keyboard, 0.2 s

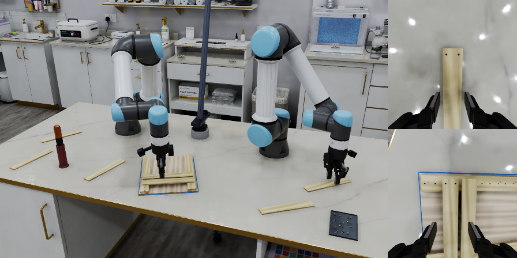R -150 825 1414, -1 99 14, -8 -14 99, 57. L 587 869 1407, -1 100 0, 34 0 -94, 44. Camera 905, -1 41 91, 100 2 0

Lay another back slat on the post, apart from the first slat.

L> f8 x1
